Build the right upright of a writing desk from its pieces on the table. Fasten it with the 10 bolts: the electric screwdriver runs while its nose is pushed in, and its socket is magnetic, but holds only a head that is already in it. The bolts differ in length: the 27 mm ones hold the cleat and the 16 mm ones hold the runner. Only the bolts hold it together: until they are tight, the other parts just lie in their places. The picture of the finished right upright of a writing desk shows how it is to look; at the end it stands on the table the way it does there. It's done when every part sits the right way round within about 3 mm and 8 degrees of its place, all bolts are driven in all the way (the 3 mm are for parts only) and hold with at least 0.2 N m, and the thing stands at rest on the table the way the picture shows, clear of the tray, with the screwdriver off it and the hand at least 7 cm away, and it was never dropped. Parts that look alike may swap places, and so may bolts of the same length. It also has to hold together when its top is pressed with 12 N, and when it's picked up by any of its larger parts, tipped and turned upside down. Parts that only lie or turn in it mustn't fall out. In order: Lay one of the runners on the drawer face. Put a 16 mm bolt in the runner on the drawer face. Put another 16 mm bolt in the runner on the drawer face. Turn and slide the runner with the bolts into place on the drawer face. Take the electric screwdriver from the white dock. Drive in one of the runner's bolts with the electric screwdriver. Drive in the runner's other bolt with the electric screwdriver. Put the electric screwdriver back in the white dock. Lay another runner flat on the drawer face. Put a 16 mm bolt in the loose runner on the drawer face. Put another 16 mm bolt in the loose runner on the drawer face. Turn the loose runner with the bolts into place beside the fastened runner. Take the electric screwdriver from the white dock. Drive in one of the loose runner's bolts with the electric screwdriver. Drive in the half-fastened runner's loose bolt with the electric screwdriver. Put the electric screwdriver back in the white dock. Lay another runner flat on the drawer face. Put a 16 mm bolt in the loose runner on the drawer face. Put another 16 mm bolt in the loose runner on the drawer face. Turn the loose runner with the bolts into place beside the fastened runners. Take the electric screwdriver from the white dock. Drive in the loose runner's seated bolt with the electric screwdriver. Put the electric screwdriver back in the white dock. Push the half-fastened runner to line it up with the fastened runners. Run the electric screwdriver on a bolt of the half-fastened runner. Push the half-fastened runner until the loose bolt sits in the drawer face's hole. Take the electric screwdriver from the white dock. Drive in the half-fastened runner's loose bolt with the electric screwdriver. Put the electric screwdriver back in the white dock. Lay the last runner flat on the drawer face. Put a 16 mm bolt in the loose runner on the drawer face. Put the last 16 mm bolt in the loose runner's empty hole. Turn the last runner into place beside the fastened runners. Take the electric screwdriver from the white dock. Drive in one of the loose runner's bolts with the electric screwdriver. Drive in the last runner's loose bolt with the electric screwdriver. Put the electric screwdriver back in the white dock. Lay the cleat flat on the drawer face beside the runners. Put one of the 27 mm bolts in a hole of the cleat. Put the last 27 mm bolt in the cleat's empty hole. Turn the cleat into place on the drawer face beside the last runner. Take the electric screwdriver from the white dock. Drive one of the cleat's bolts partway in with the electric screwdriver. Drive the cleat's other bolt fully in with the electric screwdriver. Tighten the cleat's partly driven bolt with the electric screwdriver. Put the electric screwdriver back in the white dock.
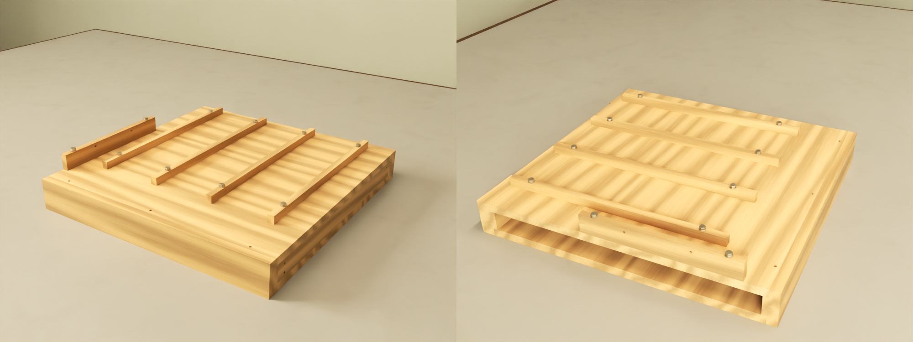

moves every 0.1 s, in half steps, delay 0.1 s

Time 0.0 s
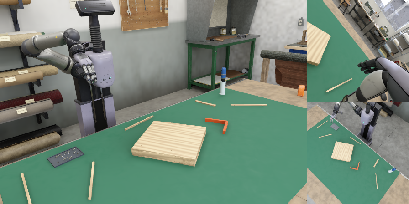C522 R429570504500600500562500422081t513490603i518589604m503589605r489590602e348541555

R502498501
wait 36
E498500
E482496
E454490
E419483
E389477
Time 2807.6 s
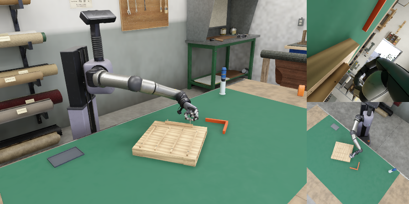C522 R544644541466531411594504465000t515534590i516545591m505537558r492535551e472597566

hold
hold
hold
hold
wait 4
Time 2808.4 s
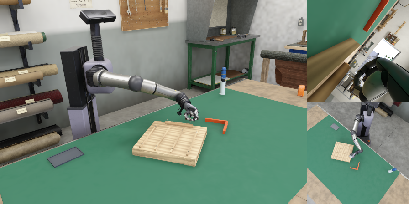C522 R544644541466528410594504465000t515534590i516545591m505537558r492535551e473597567

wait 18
R500500503
hold
hold
hold
hold
hold
hold
hold
hold
R497498503
hold
hold
R498498501
hold
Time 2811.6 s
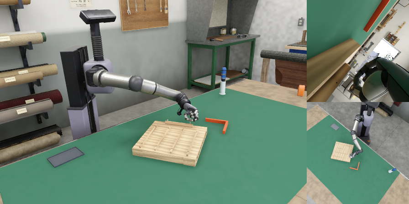C522 R544645541466528410594504465000t515534590i516545591m505537558r492535551e473597568

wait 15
Re502492506
R498498504
hold
R498500504
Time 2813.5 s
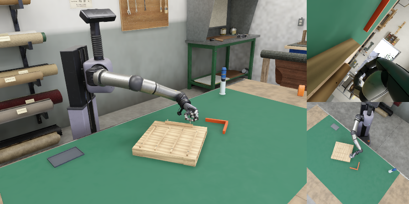C522 R544645541466528410594504465000t515534590i516545591m505537558r492535551e473596568

hold
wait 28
R498502501
R498506501
R500508503
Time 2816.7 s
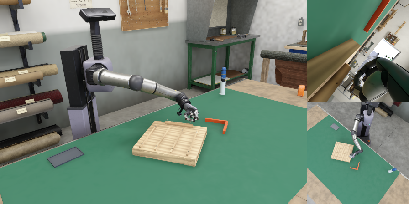C522 R544645541466528410594504465000t515534590i516545591m505537558r492535551e474596569

hold
hold
hold
hold
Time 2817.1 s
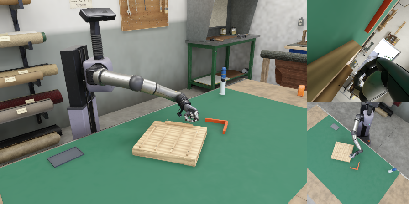C522 R545646541465528410594504465000t515534590i516545591m505537558r492535551e474597569

hold
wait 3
R497500503
R497506503
hold
